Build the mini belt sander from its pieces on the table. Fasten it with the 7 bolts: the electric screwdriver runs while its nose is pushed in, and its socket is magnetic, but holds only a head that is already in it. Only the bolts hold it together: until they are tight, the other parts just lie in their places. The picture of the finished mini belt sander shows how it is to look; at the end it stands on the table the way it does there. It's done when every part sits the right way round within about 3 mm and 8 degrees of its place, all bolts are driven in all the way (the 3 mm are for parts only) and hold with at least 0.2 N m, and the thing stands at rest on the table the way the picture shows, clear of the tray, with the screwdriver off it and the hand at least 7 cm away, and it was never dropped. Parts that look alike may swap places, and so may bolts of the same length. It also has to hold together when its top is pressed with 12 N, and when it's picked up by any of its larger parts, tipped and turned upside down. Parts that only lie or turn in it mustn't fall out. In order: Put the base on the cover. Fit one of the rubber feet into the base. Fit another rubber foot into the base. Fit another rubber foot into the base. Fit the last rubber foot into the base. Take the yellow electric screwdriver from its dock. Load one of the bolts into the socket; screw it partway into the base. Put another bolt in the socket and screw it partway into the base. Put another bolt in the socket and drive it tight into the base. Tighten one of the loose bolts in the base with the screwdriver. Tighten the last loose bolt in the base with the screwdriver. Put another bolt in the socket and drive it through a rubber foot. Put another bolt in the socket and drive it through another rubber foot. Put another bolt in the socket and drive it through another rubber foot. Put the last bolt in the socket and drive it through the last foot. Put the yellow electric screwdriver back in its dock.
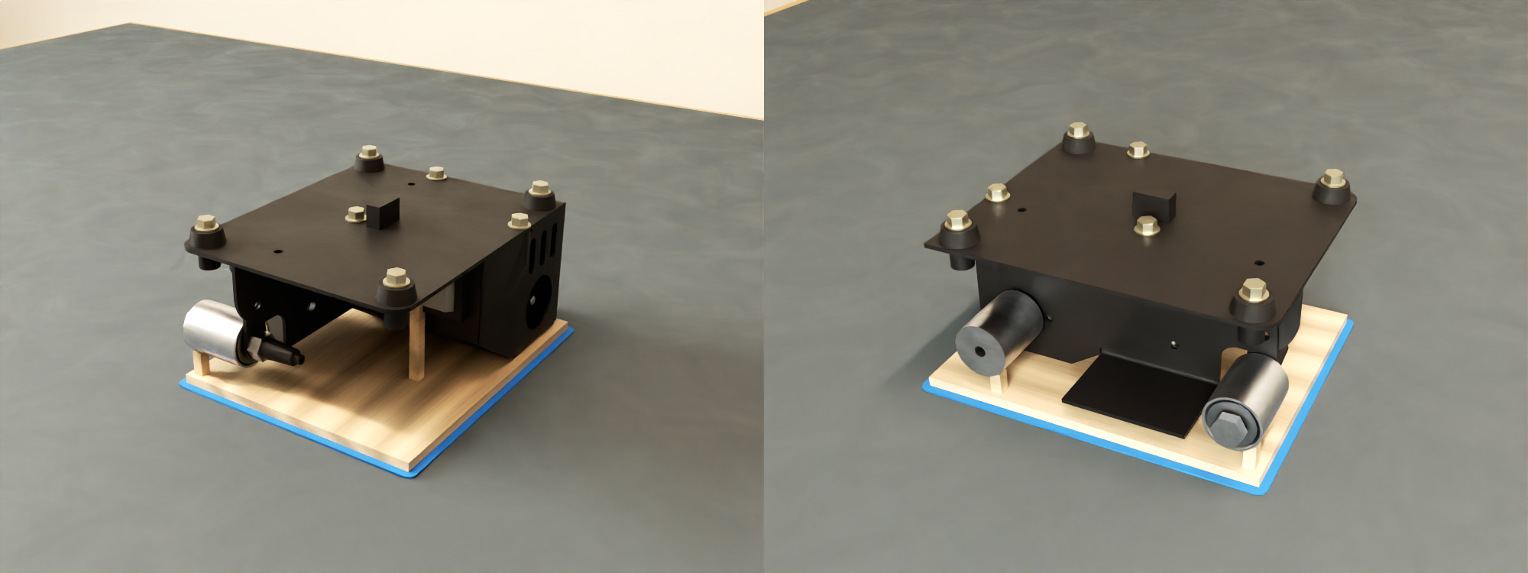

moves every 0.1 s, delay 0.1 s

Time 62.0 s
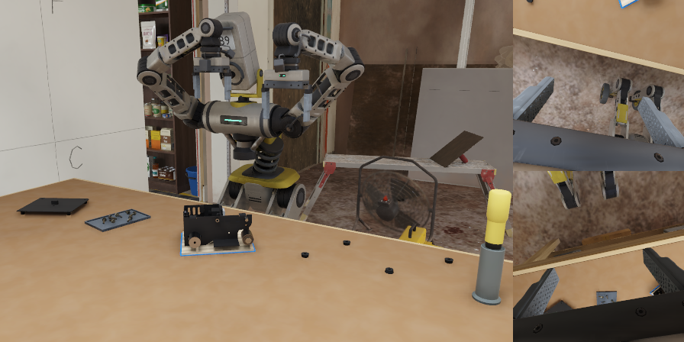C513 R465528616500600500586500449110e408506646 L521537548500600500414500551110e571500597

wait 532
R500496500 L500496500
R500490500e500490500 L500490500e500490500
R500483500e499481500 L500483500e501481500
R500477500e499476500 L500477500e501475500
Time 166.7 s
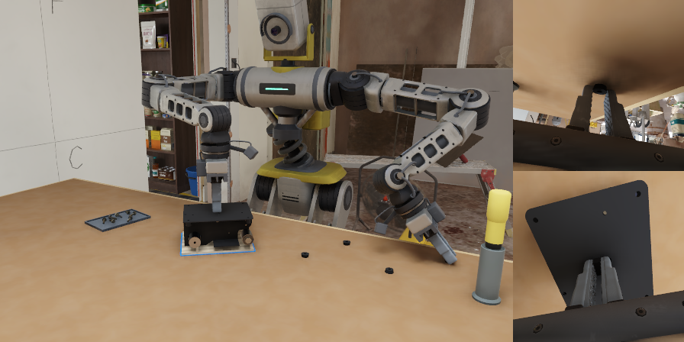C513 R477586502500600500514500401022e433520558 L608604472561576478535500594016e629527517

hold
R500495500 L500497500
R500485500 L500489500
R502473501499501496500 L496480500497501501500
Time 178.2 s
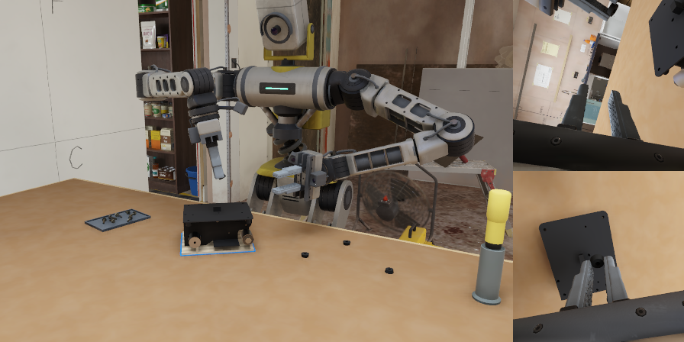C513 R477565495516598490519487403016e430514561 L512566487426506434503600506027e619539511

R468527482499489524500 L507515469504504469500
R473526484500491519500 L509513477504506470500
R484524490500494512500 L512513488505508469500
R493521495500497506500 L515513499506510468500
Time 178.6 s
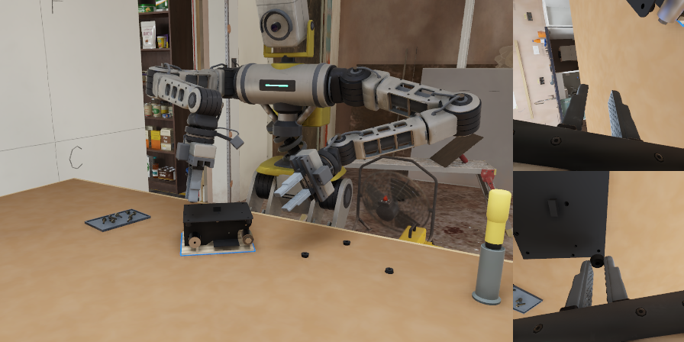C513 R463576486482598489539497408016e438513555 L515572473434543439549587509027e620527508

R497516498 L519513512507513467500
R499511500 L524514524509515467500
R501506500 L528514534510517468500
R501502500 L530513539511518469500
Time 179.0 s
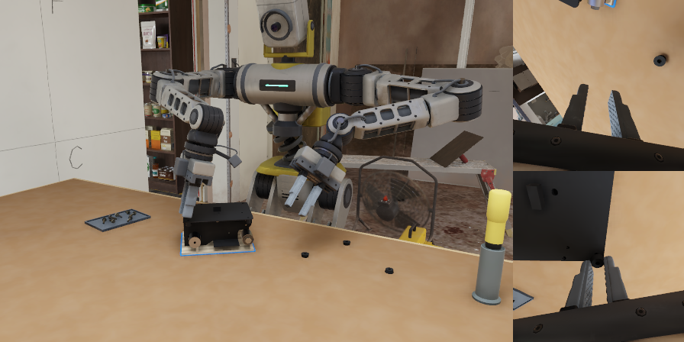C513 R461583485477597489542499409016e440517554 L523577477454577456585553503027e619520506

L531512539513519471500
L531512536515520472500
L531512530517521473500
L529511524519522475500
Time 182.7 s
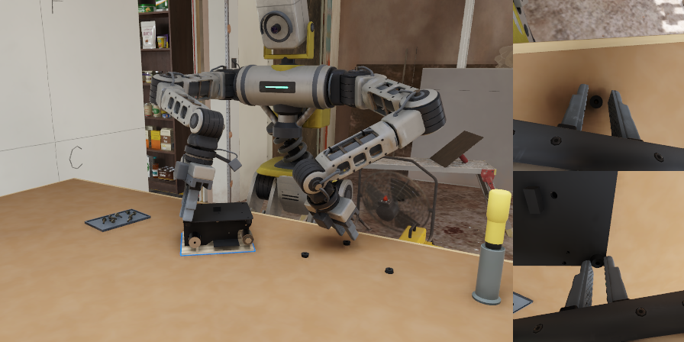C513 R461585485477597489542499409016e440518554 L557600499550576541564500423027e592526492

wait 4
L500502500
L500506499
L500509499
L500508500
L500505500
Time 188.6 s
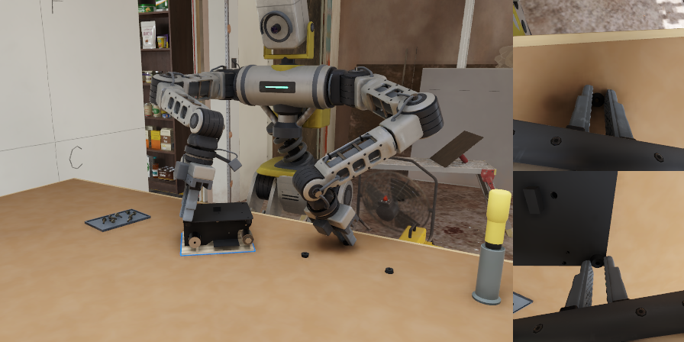C513 R461585485477597489542499409016e440518554 L557604499550576541564500423017e591528492

R500500500500500500512
hold
hold
R500496500 L500497500
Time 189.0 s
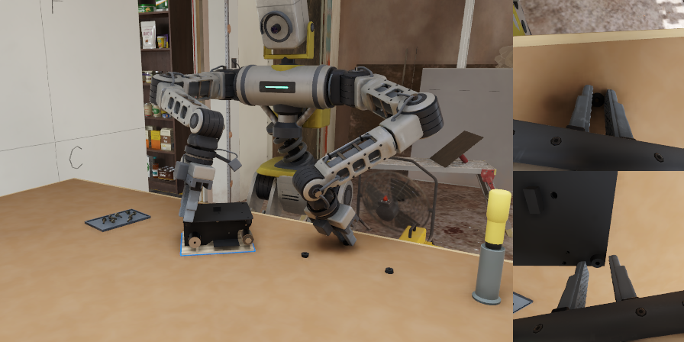C513 R461585485477597489542499409028e440518554 L557604499550576541564500423017e591528492

R501485500 L500490500
R504473503500502496500 L498482500498501503500
R512465510499506488500 L493478500494504510500
R520461516500510480500 L488478501491507517500
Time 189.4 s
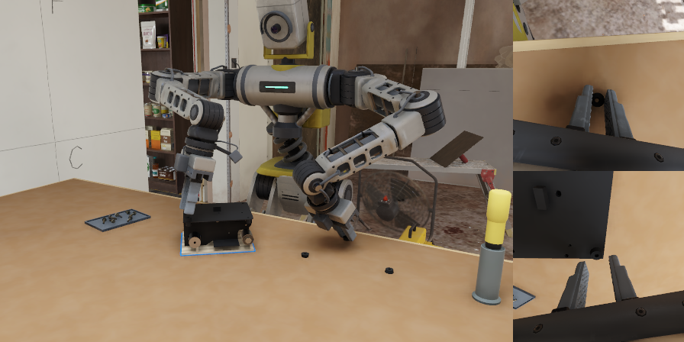C513 R462579486479597489541498409028e439515555 L556600499549578540563500423017e593526493

R527462521501513473500 L483481501487510522500
R531465523503515469500 L480485500484511525500
R531467525505515468500 L479487500483512526500
R533468525507514468500 L479487498482513525500
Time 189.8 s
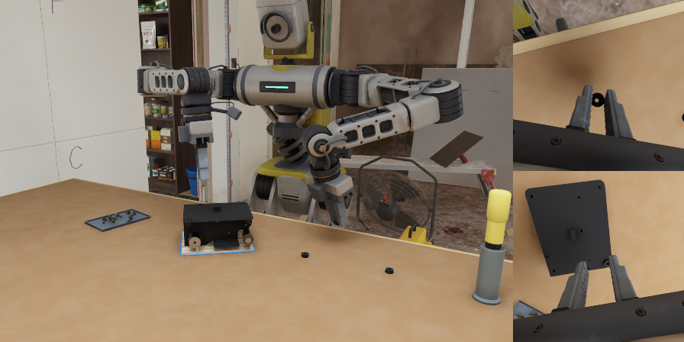C513 R473562494514599490520487403028e429512562 L549591499525595518551503414017e605520497

R537469525508514469500 L476488491481513524500
R540474523509512472500 L473489482479513523500e519496513
R539488516508508479500 L470489473478513522500
R535500509506505486500 L468487466477513521500
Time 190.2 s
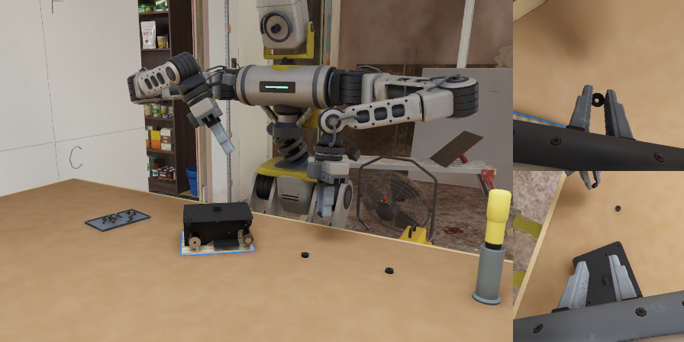C513 R488549505554584493495495400028e421518569 L539586495489599487534492406017e616518503

R526507503 L468487460476512520500
R515508500 L470486459474511519500
R506505500 L472486463473510519500
L476486474473509518500
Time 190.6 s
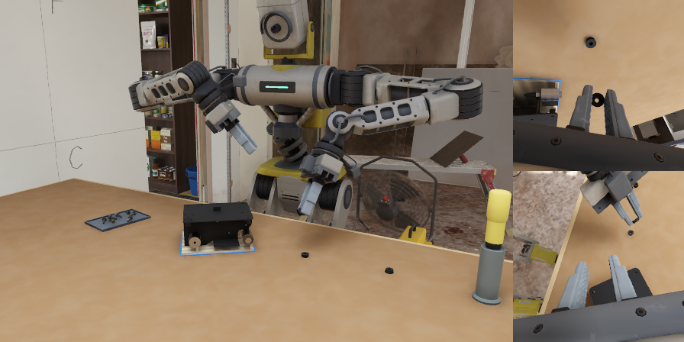C513 R500550507564577494491501400028e423522567 L525580479456580459522466409017e619520506

L482486488474508516500e505517507
L486486500475507514500e506522509
L489487513476505513500
L490486523477504513500e503527510
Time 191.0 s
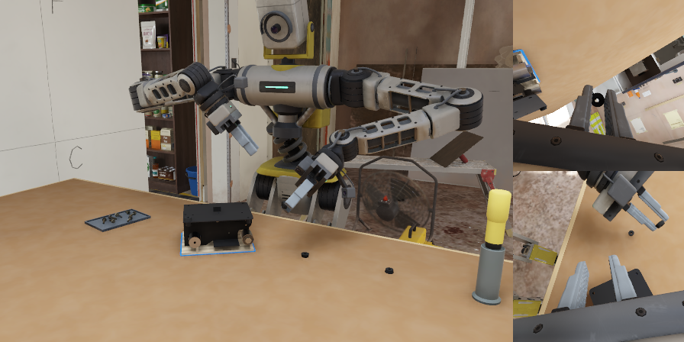C513 R500551507564577494491501400028e423522567 L516574473434547441523438425017e621527509

L491485530476503513500
L494484535475502513500
L495482540473501514500
L496480542471500515500
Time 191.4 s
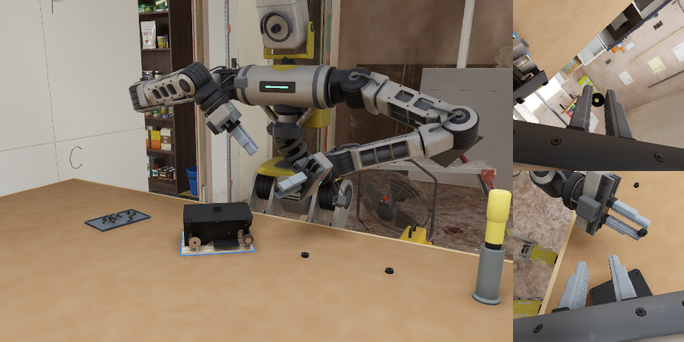C513 R500551507564577494491501400028e423522567 L513567486425510434534421449017e621538512

L496479540471499515500
L494479530473498514500
L490480518478497512500
L487484508487498507500
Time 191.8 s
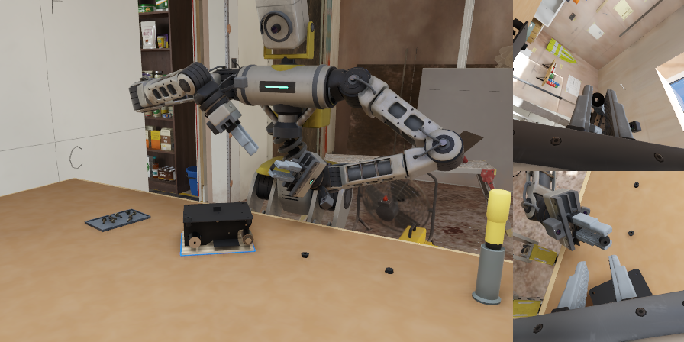C513 R500551507564577494491501400028e423522567 L511558502429467438552416485017e615553515

L487489503
hold
L498499500
hold
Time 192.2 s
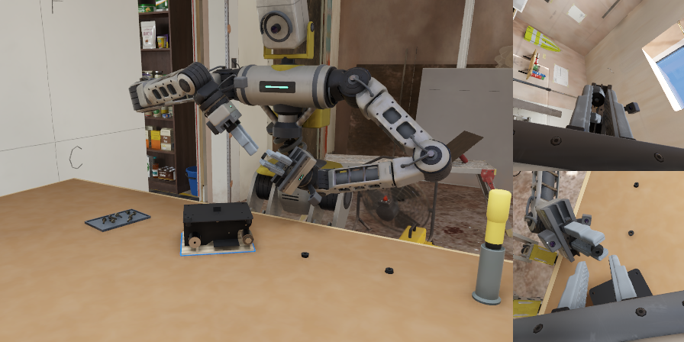C513 R500551507564577494491501400028e423522567 L506553504432456441558418495017e609558514

hold
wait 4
R502501500
R507505499500500499500
R511508498
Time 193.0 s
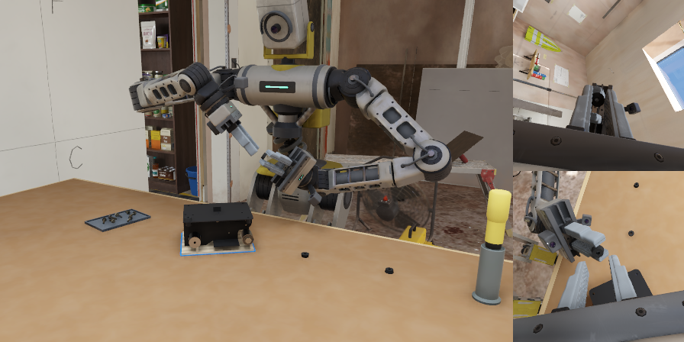C513 R501551507564577494491501400028e423522567 L506553504432456441557418495017e609558514

R510508498
R507505499
R503503500
hold
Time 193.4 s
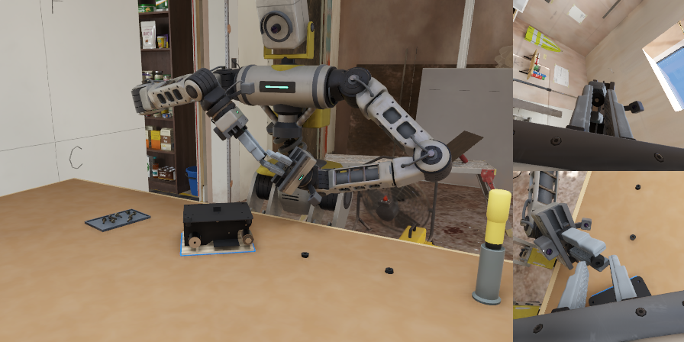C513 R505554506564576494491501400028e425524565 L506553504432456441557418495017e609558514

hold
R500500500499500500485
hold
hold
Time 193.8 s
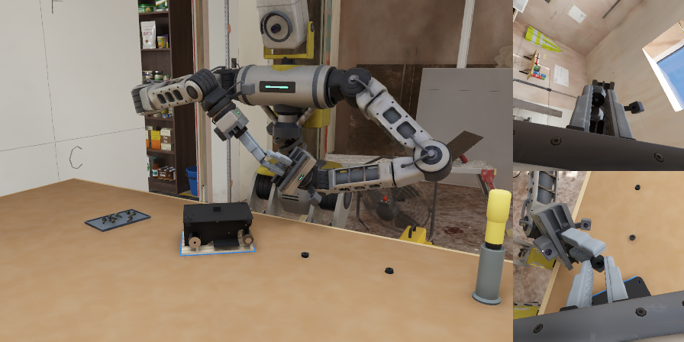C513 R505554506564576494491500400016e425524565 L506553504432456441557418495017e609558514

hold
R500500500500500500496
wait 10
L500500500500500500515
L500500500500500500511
hold
hold
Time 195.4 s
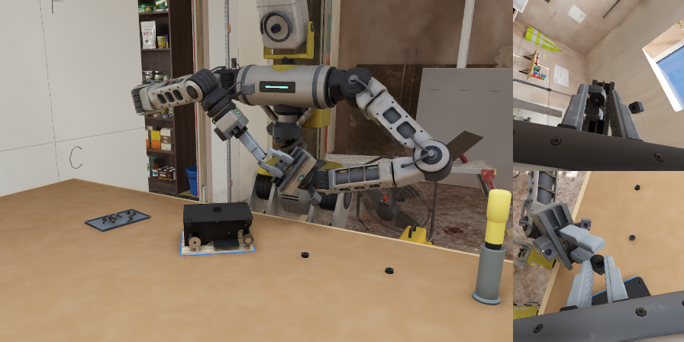C513 R505554506564576494490500400016e425524565 L506553504432456441557418495028e609558514

R496500501500499502500 L503502500
R488499503500499505500 L511507499
R483503506499498511500 L520509496
R484515511497496520500 L530506492
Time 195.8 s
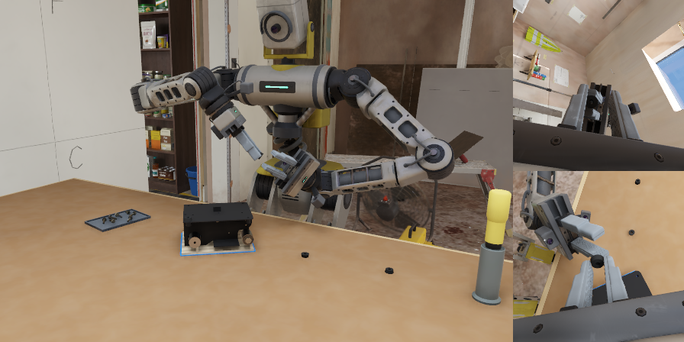C513 R501554507560580494492499400016e424523566 L509555504432456441557418495028e611557515

R487524513497494527500 L537500487
R489526512498494530500 L539493482
R490525511498493531500 L539488478
R490525511499492531500 L540486478
